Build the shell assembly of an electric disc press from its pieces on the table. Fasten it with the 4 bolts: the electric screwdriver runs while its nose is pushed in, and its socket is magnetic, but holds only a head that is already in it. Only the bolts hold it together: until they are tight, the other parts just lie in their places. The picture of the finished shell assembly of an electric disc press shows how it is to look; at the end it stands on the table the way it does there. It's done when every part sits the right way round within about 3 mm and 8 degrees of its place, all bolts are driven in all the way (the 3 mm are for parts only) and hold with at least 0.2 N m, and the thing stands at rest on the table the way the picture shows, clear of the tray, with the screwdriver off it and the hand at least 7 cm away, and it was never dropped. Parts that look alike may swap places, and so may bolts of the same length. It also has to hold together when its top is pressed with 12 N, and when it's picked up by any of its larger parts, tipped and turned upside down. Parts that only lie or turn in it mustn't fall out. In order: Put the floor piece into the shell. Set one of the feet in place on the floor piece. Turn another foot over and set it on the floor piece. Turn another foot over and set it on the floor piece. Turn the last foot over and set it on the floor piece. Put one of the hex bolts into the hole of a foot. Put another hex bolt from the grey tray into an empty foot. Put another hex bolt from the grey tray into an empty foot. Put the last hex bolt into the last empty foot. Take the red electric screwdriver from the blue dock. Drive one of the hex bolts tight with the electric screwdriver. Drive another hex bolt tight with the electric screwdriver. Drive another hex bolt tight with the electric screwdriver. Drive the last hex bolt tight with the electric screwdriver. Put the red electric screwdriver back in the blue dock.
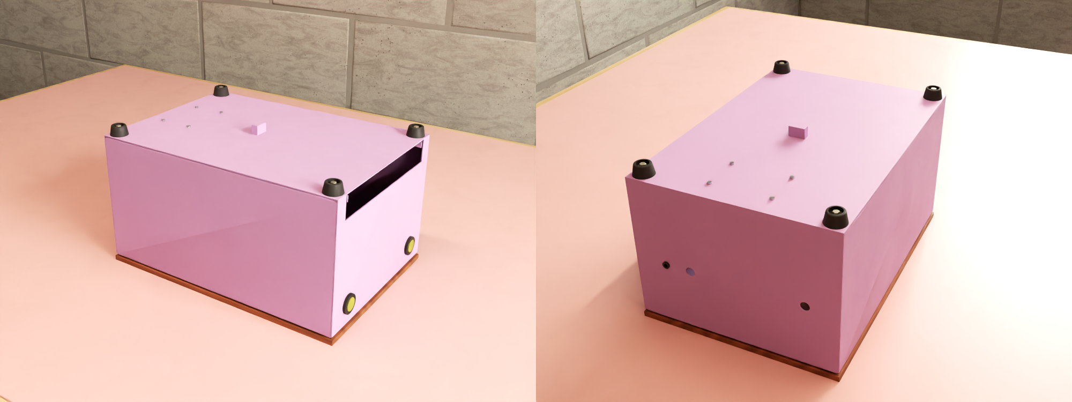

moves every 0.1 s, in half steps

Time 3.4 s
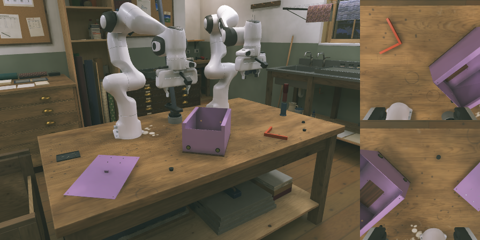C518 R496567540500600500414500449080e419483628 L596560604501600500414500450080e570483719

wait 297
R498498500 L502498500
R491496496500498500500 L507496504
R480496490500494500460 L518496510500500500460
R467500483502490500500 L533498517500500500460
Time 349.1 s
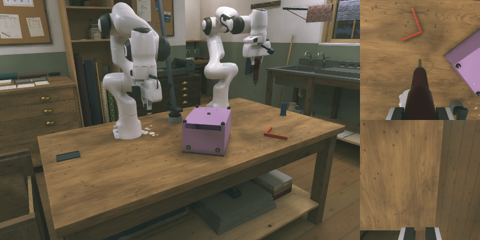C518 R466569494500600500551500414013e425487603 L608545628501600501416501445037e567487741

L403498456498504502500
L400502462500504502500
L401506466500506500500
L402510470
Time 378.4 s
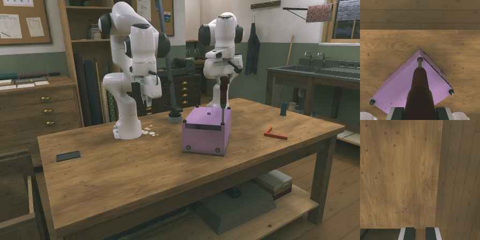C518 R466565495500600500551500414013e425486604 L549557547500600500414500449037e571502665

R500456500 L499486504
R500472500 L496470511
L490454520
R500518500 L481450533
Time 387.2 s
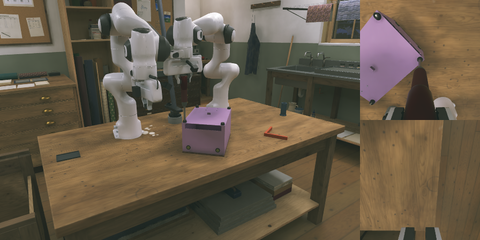C518 R466569494500600500551500414013e425487603 L503557561500600500414500449037e558501668

hold
hold
hold
L500510500
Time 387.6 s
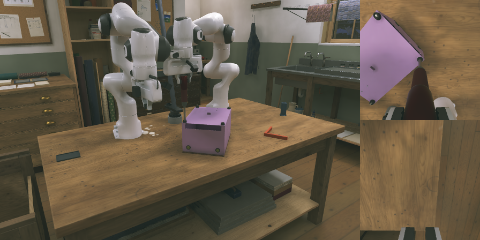C518 R466569494500600500551500414013e425487603 L503557561500600500414500449037e558501668

hold
hold
L500510500
hold
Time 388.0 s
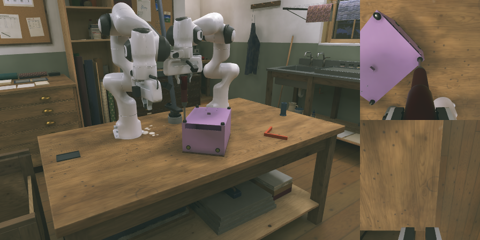C518 R466569494500600500551500414013e425487603 L503557561500600500414500449037e558501667

L500512500
hold
L500510500
hold
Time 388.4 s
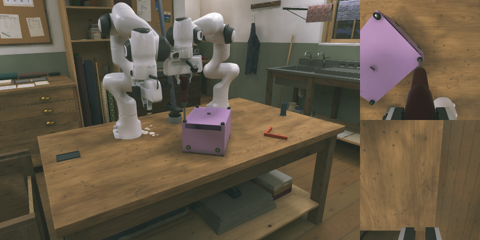C518 R466569494500600500551500414013e425487603 L503557561500600500414500449037e558501667

hold
L500512500
hold
hold
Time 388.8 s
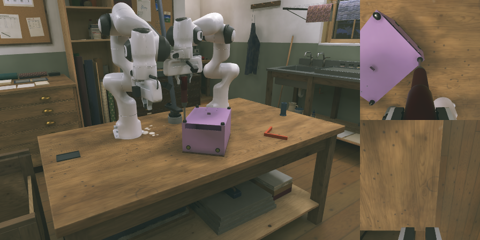C518 R466569494500600500551500414013e425487603 L503557561500600500414500449037e558501667

hold
hold
hold
hold
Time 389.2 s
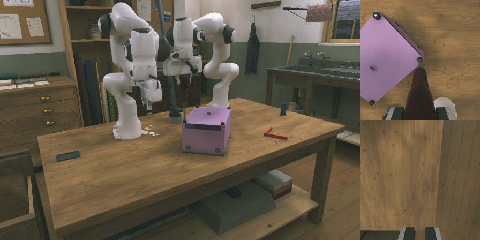C518 R466569494500600500551500414013e425487603 L503557561500600500414500449037e558501667

L500512500
hold
hold
hold
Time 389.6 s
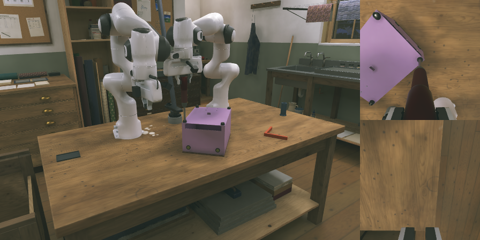C518 R466569494500600500551500414013e425487603 L503558561500600500414500449037e559501667

hold
hold
hold
hold
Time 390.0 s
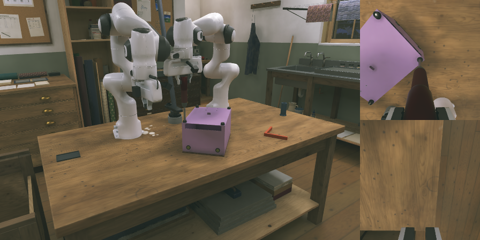C518 R466569494500600500551500414013e425487603 L503558561500600500414500448037e558501667

hold
hold
hold
hold
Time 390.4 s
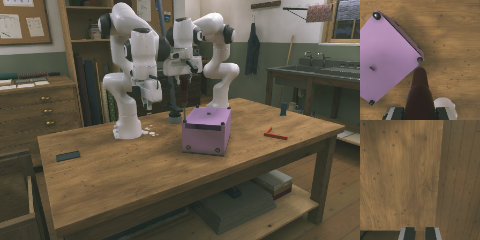C518 R466569494500600500551500414013e425487603 L503558561500600500414500449037e558501667

Le491500502
hold
hold
hold
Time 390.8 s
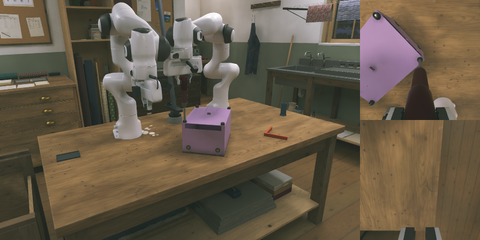C518 R466569494500600500551500414013e425487603 L503558561500600500414500449037e557501668

L502512500
hold
hold
L500512500
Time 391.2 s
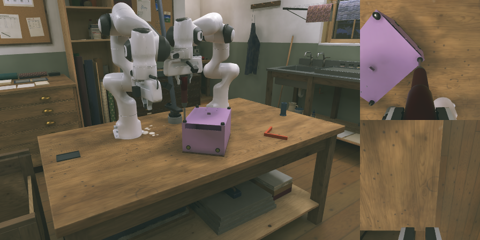C518 R466569494500600500551500414013e425487603 L503558561500600500414500449037e558501668

hold
hold
hold
hold
L500514500
L500512500
L500512500
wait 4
L500514500
hold
hold
R500498500
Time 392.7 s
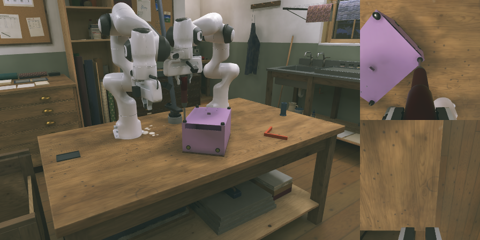C518 R466569494500600500551500414013e425487603 L503558561500600500414500449037e557501668

R500494500 L500512500
R500486500 L502510500
R500474500 L502506500
R500464500 L502502500
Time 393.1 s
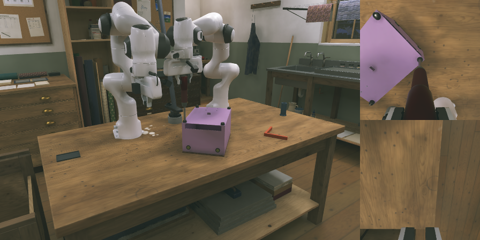C518 R466565494500600500551500414013e425486604 L503557561500600499414500449037e558501668

R500458500 L500496502
R500458500 L502486502
R500474500 L504476511
R500496500 L508460520
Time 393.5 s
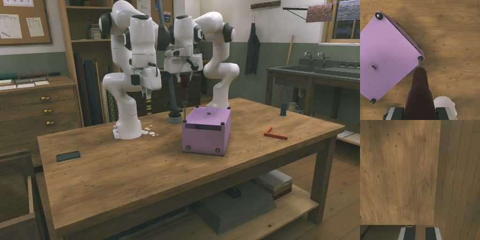C518 R466558494500600500551500414013e425486605 L504554562500600499414499449037e558500669

R500522500 L513456535
R500538500 L519458549
R500544500 L524460566
R500538500 L527466579
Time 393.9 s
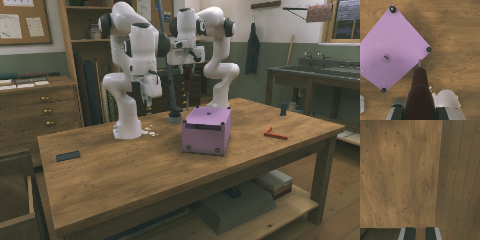C518 R466565494500600500551500414013e425486604 L508546574500600499414499450037e561493680

R500526500 L532476586
R500516500 L533482590
L532486594
L534488596502502498500
